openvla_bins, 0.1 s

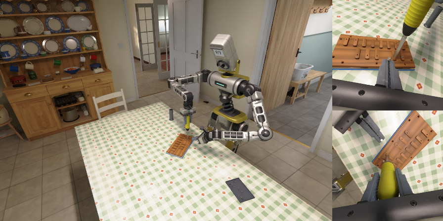R 167 86 1382, 5 88 47, -91 23 -35, 32. L 212 215 1377, -64 22 74, 63 -40 66, 2. Base. Camera 936, -5 -88 -47

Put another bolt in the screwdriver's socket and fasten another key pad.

128 128 128 128 128 128 0 128 128 128 128 128 128 0 128 128 128
